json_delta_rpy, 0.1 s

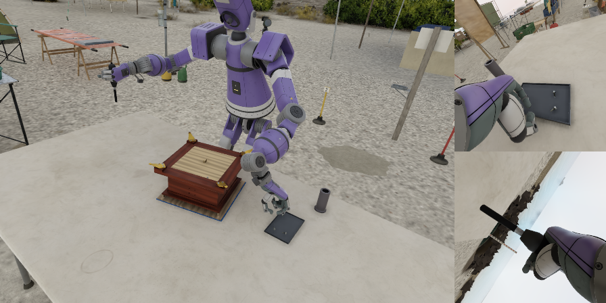R 522 -460 336, 63 -77 -10, 77 64 -8, 0, tips 12 51 118, 20 32 117, 7 41 72, -10 39 69. L 464 514 31, 16 8 -98, 65 -76 5, 3, tips 17 -34 106, 18 -60 108, 6 -43 74, -10 -40 66. Base. Camera 1276 856 763, -71 -51 -49, -61 79 7

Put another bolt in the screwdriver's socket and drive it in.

{"left": {"grip": 0.04}, "base": {"forward": -20.2, "left": -2.0, "turn_left": -0.1}}
